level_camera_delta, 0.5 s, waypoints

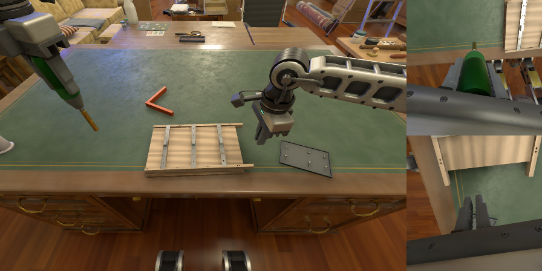R 161 371 299, 0 100 0, -16 0 99, 7. L -287 197 300, 0 100 0, 95 0 -31, 37. Base. Head 0 50. Camera 459, 0 77 64, 100 0 0

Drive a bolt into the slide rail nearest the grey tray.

R541504489499568500501 L500499500500500500463
